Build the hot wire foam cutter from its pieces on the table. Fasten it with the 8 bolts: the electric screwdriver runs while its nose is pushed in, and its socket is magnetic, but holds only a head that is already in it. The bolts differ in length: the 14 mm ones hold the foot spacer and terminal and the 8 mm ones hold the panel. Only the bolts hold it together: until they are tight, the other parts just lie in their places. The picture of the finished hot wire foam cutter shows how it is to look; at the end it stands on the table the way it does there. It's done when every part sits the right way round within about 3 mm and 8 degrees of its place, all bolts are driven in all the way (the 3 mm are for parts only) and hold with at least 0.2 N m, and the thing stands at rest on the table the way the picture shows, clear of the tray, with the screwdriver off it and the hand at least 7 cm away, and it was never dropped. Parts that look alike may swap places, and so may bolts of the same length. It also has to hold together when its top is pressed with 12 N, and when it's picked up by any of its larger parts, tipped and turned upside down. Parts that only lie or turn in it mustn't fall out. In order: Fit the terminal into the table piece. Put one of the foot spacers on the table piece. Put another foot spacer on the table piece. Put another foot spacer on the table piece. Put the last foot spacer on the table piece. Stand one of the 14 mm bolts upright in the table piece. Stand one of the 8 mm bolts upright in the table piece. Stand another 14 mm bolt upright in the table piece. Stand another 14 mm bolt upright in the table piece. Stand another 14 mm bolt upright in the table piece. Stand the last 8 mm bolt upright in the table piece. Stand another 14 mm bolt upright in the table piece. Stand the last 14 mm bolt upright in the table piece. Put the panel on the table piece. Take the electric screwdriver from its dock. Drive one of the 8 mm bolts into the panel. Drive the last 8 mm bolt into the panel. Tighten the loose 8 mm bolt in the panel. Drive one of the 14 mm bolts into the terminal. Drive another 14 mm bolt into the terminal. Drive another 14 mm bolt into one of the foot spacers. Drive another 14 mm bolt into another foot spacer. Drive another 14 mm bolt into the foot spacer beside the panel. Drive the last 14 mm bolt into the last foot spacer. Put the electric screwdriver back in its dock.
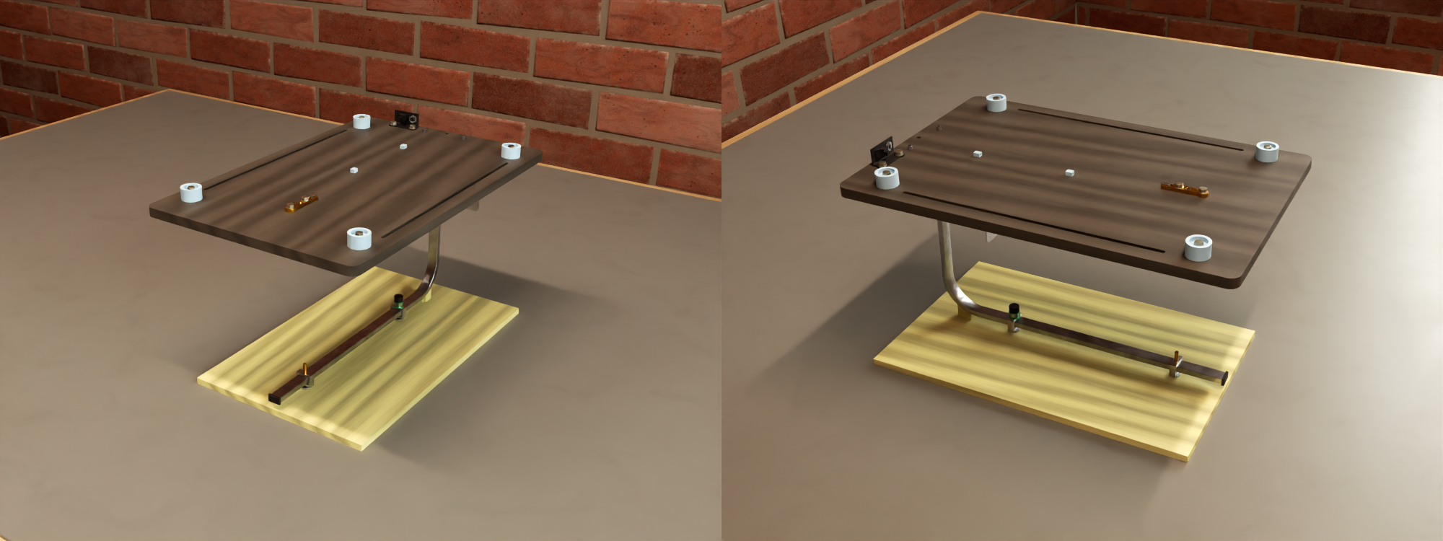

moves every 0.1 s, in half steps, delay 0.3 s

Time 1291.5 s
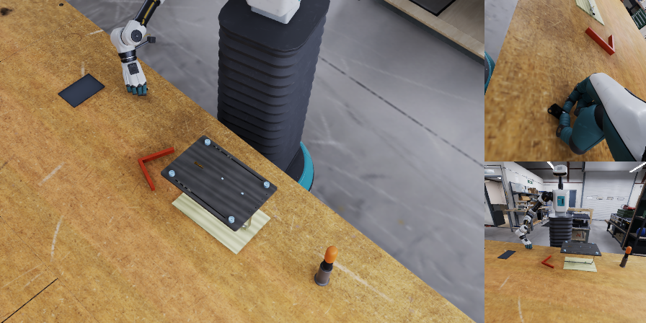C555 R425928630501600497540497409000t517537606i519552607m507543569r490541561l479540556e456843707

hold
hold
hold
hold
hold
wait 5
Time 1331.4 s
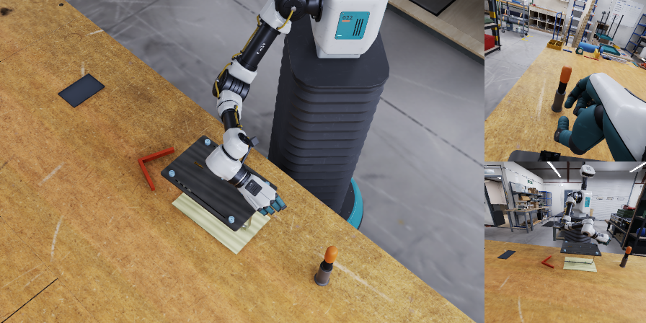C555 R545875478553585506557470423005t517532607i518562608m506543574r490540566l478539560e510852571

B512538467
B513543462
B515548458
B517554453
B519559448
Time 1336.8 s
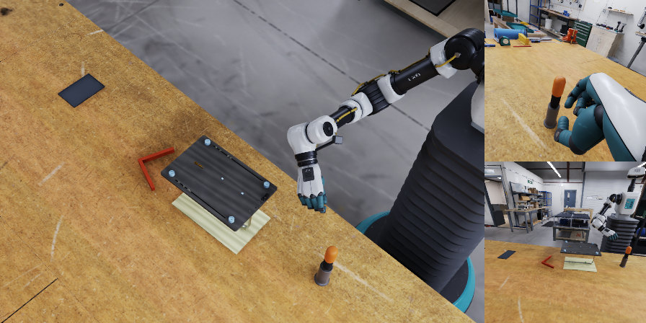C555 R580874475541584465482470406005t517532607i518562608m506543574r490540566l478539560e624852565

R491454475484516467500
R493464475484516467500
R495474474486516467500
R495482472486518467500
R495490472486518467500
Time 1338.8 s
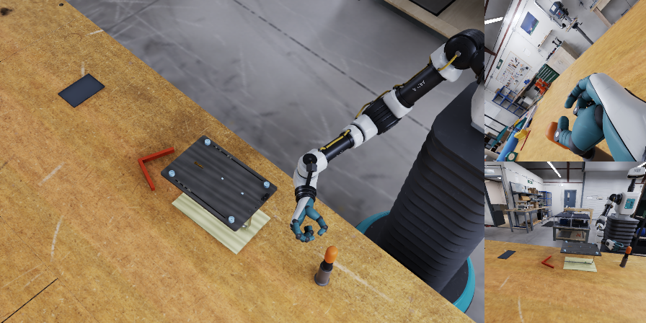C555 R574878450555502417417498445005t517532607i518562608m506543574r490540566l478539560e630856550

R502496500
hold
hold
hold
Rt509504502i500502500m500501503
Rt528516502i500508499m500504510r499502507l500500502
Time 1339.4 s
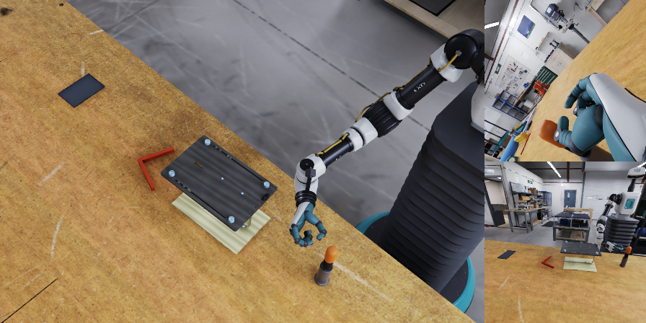C555 R573881449554499416416500446005t517532607i518562608m506543574r490540566l478539560e629856548

Rt542532493i503513499m499518525r498510522l498502510
Rt539545480i504514499m498532531r496525533l495512520
Rt521548470i503509498m499535524r496531527l491524526
Rt502534476i503506498r498524515l491521518
Rt495517488m501511503r501512506l494517510
Rr501508503
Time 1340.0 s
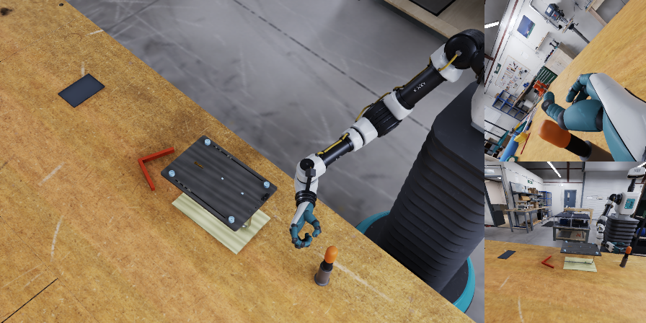C555 R573881449554499416416500446000t562562602i520575607m505560600r488550589l478543571e629856548

Rt498501501l499505502
hold
hold
Rt500501500
hold
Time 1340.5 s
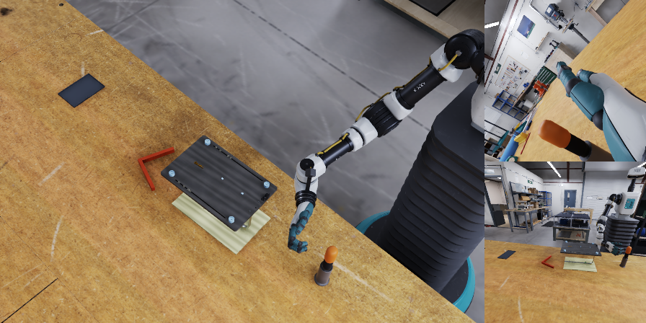C555 R573881449554499416416500446000t565595580i523581605m505584611r487577606l469568591e629856548

hold
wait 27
R509496489
R523498471
R538498456
R549498449502500502500
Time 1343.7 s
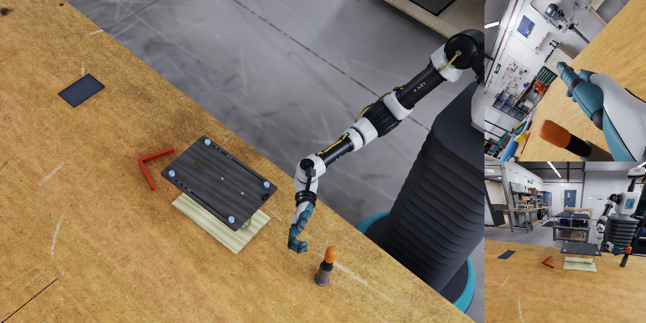C555 R573881449554499416416500446000t564596580i523581605m505584611r487578606l468569591e629856548

R553498450
R556496458
R553496470
R548496481
R541498492
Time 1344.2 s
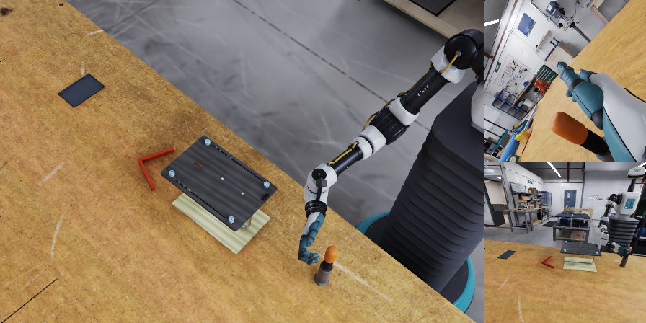C555 R582881439554500416416500446000t564596580i523581605m505584611r487578606l468569591e636859542

R530496499
R523496504
R515496504
R511498505l500500499
hold
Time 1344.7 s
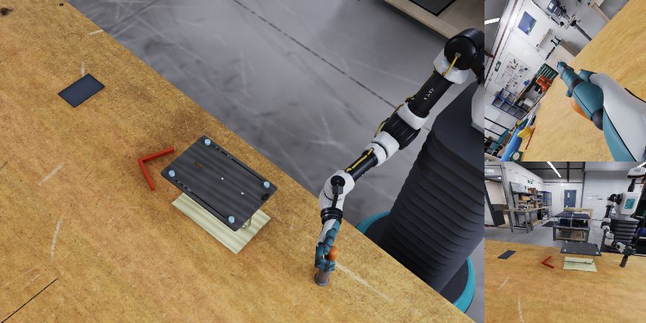C555 R593881435554500416416500446000t564596580i523581605m505584611r487578606l468569592e645863541

Rl500499499
hold
Ri499487493m500486492r500486492
hold
Ri499488492m500487491r501487492
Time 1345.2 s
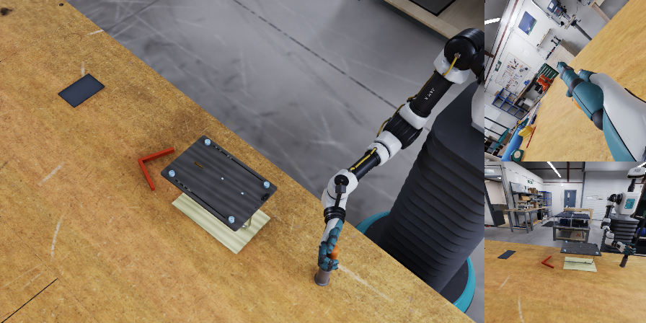C555 R594881436554500416416500446000t564596580i523581605m505584611r487578606l469569591e647864542

Ri500490491m500489490r501490490
Ri500491491m500490490r501491490
Ri500492490m500491489r500497496
Ri500494490m500493489r499502503
Ri500501501m500493488l500500501
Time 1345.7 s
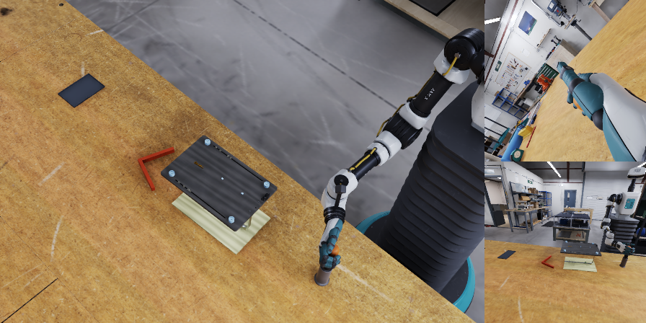C555 R594881436554500416416500446000t564596580i522564594m505566599r488561594l469569591e647864542

Ri500499499m500499499r500499499l500495497
Ri500499499m500499499r500498498l500495496
R504496504m500499498r500498497l501495496
R504492502500502498500t499500499i500498497r500497497l501496498
R502486498i500498497m500498497r500497496l501496498
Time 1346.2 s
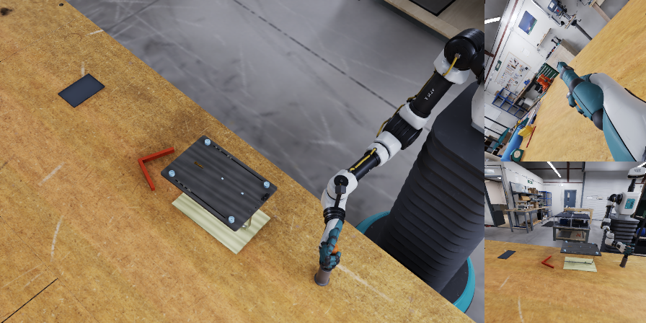C555 R594881435554501416416500446000t564596580i522558587m505555587r487560593l469567590e646864542

R499474494498502498500t498501499i500498497m500498497l500496498
R497462488t495503499i500498497m500498497r500498497l500497498
R494450479t494503499m500499497
R491436475i500498497m500499497r500498498
R494424485t497501499m500499497r500498498l501499499
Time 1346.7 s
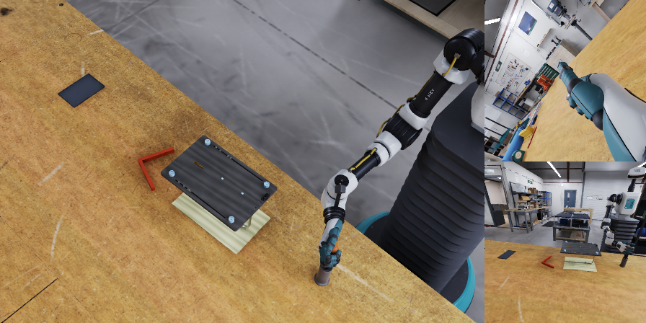C555 R594879435554499416416500446000t563596579i522555584m505553586r487556588l469561586e647864542

R499416494t497501500m500499497r501498498
R504416500i500498497m500499497r501498498l501499499
R506424499t498500500m500499497r500498498l500499499
R506442499m500499497r500498497l500499499
R506462499i500499497m500499497
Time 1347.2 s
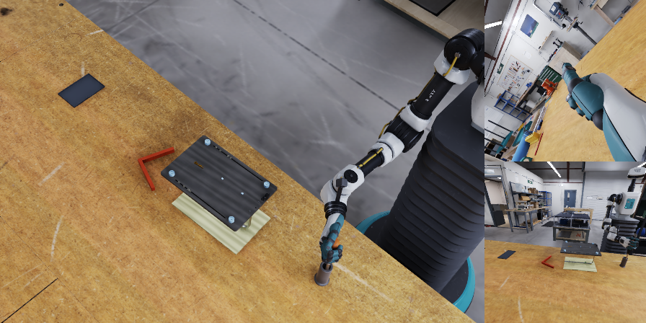C555 R592864431553499415415500447000t556600578i522553583m505551584r488553586l469558584e647863539

R504480500i500499497m500499497l500499499
Ri500499497m500499497r500499497
Ri500499497m500499496
Ri500499497r500499497l501499499
Ri500499497m500499496r500499497
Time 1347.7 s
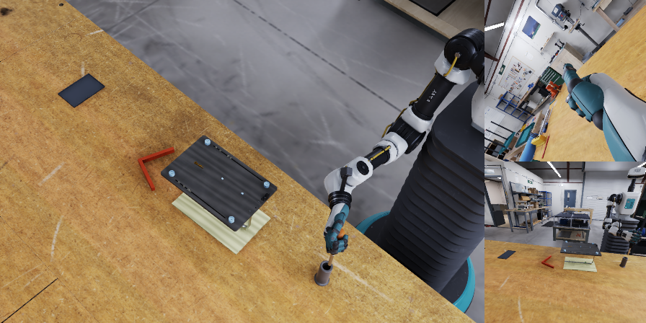C555 R593852431553499415415500447000t554600578i522551582m505549583r488550584l470557583e648863538

R502494502502500502500i500499497r500499497
Ri500499497m500499496r500499497l500499499
Ri500499497r500499497
R504496500i500499497m500499496r500499497l500499499
Rr500499497l500499499
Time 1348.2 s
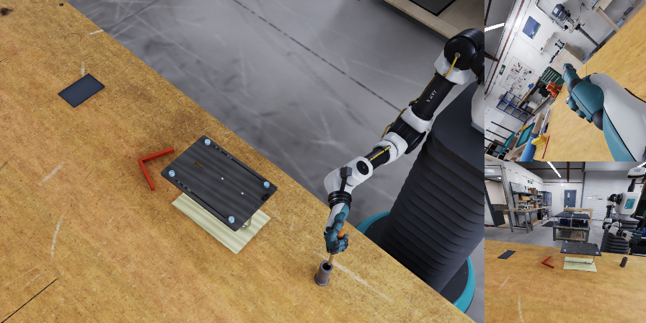C555 R592852431553499415415500447000t554600578i522549581m505547582r488549583l470556582e648863538

Ri500499497m500499496r500499497
Rr500499497l500499499
Ri500499497m500499496r500499497
Ri500499496r500499497l500499499
Rm500499496r500499497
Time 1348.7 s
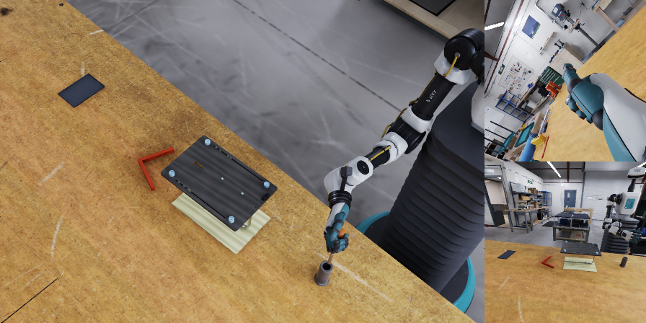C555 R593852431553499415415500447000t554600578i522548580m505546581r488548582l470555581e648863538

Ri500499496r500499497l500499499
Rm500499496r500499497
Rm500500495l500499499
Ri500499496m500500495r500499497
Rm500500495l500499499
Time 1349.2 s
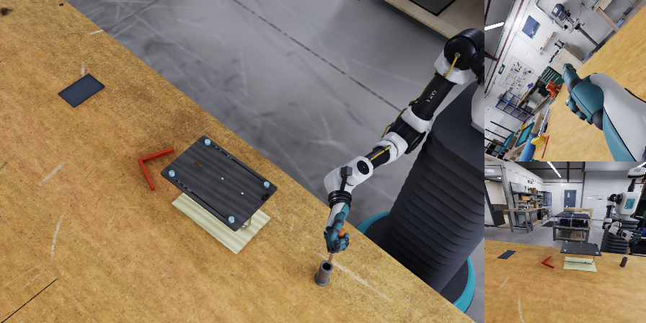C555 R593852431553499415415500447000t554600578i522546579m505544580r488546581l470553581e648863538

Rr500499497
Rm500500495
Ri500499496r500499497l500499499
Rm500500495
Rr500499496
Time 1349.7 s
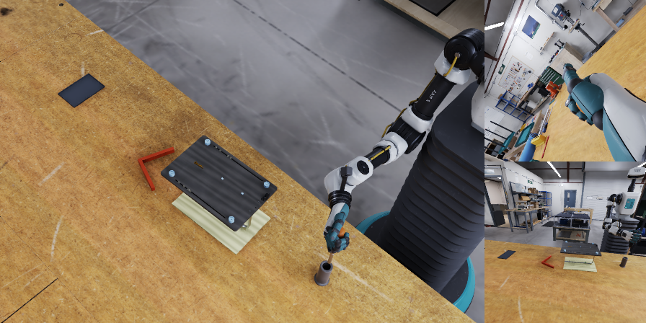C555 R593852431553499415415500447000t554600578i522545579m505543579r488545581l470552580e648863538

Ri500500496m500500495l501499499
hold
Ri500500496r500499496
Rm500500495l500499499
Ri500500496
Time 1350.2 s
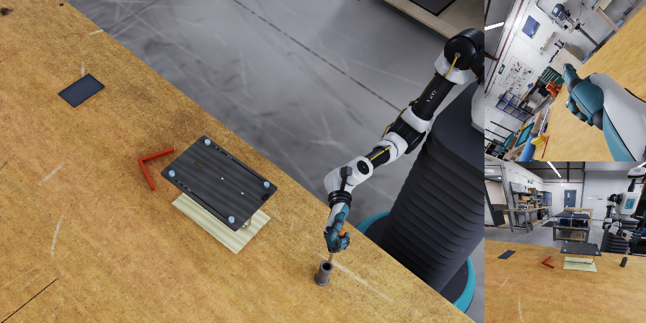C555 R593852431553499415415500447000t554600578i522544578m505542579r488543580l471551580e648863538

hold
Ri500500495m500500495r500499496l500499499
hold
hold
Ri501500495m500501495l500499499
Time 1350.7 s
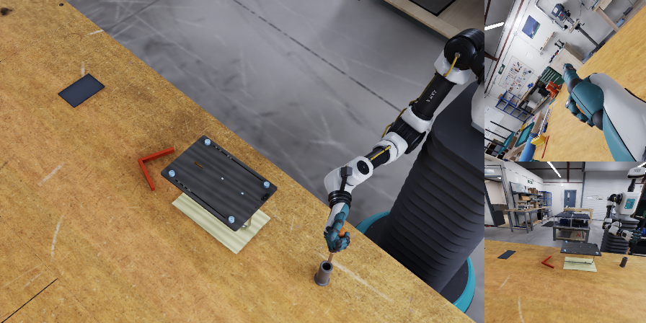C555 R593852431553499415415500447000t554600578i521543577m505541578r488542579l471550579e648863538

Rm500501495r500500496
Rl500499499
Ri500500495m500501495r500500496
Rr500500496l500499499
Rm501501495
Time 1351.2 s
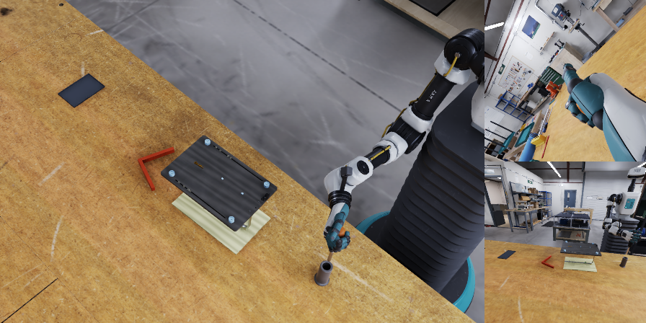C555 R593852431553499415415500447000t554600578i522542576m505539577r489541578l471548579e648863538

Rr500500496
Ri500500495m500501495l500499499
Rr500500496
Rm500501495
Rm500501494r500500496l500499499
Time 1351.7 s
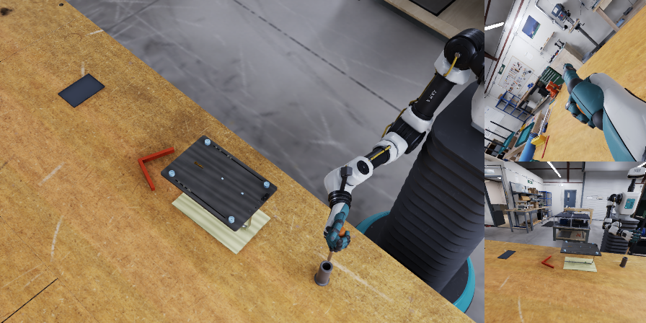C555 R593852431553499415415500447000t554600578i522541575m505539576r489540577l471547578e648863538

hold
Rr500500496l500499499
Ri500501495l500499499
Rm501501494r500500496
Rl500499499
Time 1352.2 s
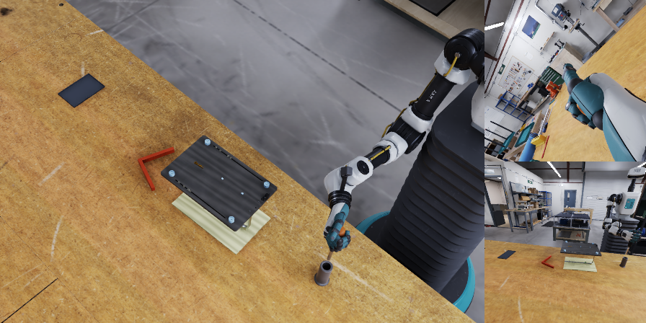C555 R593852431553499415415500447000t554600578i522540575m505537574r489539576l471546578e648863538

Ri500501495r500500496
Rl500499499
Ri500501495r500500496
Rm500501494l500499499
hold
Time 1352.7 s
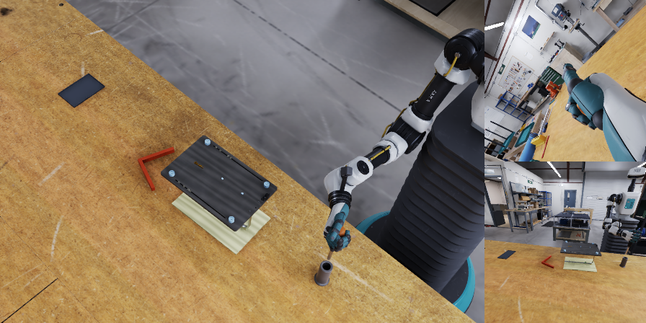C555 R593852431553499415415500447000t554600578i522539574m505536574r489538575l471545577e648863538

Ri500501495r500500496l500499499
Rm500502494
hold
Ri500501495m500502494r500500496l501499499
hold
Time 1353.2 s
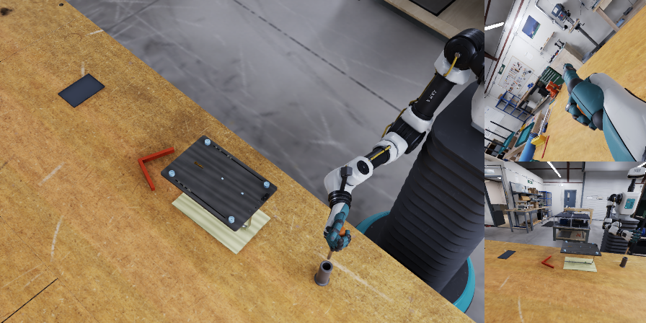C555 R593852431553499415415500447000t554600578i521538573m505535573r489537574l471544576e648863538

hold
Ri500501495r500500496l500499498
hold
hold
Ri501501494m501502494r500500496
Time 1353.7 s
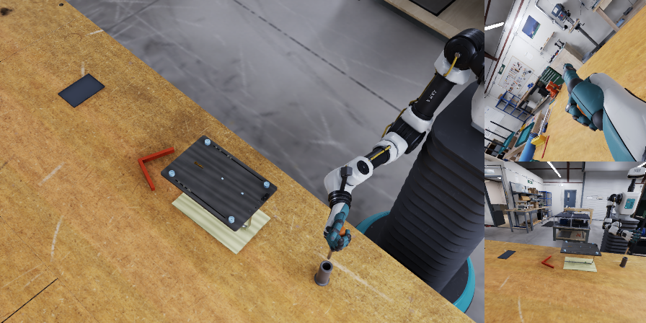C555 R593852431553499415415500447000t554600578i521537573m505535572r489536573l472543576e648863538

hold
hold
Rm500502494r500501496
hold
Rm500502494l500499499
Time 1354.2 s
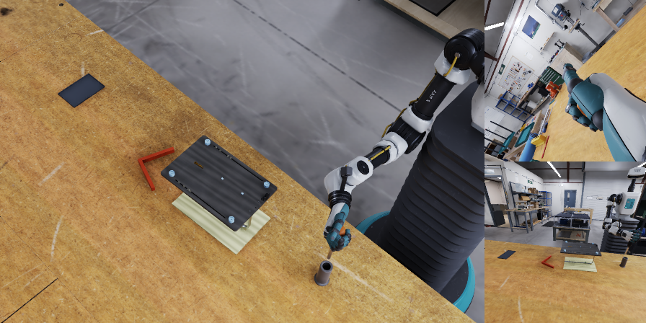C555 R593852431553499415415500447000t554600578i522536572m505534571r489535572l472542575e648863538

Rm500502494
Ri500502494r500501496
Rm500502494l500499498
hold
Ri500502494m500503493r500501496
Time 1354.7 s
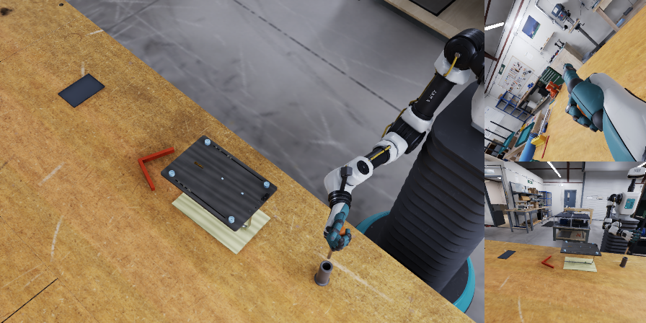C555 R593852431553499415415500447000t554600578i522536571m505533571r489535572l472542575e648863538

hold
Rr500501496
Ri500502494
Rm501503494r500501496
hold
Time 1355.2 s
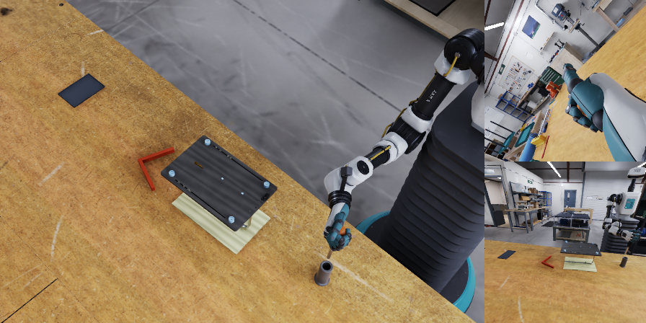C555 R593852431553499415415500447000t554600578i522535570m505533570r489534571l472541574e648863538

hold
Rr500501496
Ri500502494
hold
Rm500503494
Rr500501495
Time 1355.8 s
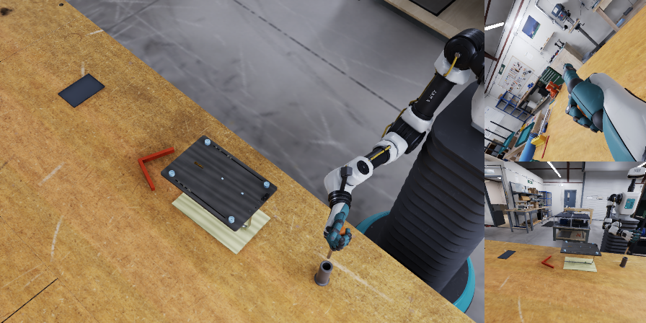C555 R593852431553499415415500447000t554600578i522535570m505532569r489534571l472541574e648863538

hold
Rm500503493
hold
hold
Ri500502494
